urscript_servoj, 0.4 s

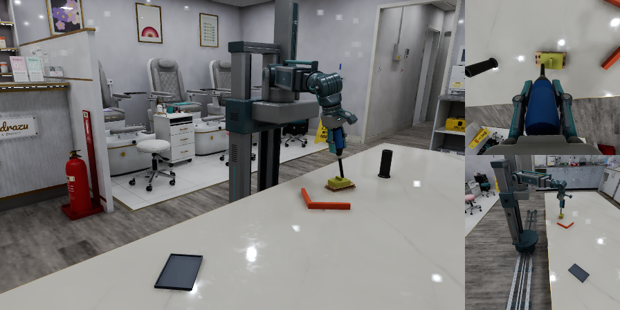R joints 35 88 39 39 16 -93 -16, 511 -246 161, 10 28 -96, -31 -91 -29, 36. Torso joints 671. Base. Camera 1037 -1267 425, -70 66 -27, 69 73 0
servoj([0.6126, 1.5294, 0.039, 0.039, 0.2851, -1.6159, -0.2856])
rq_move(159)
set_torso([0.671])
set_base([0.000, 0.000, 0.0000])

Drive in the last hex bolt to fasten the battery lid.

servoj([0.7413, 1.4729, 0.053, 0.053, 0.4809, -1.6876, -0.4117])
rq_move(203)
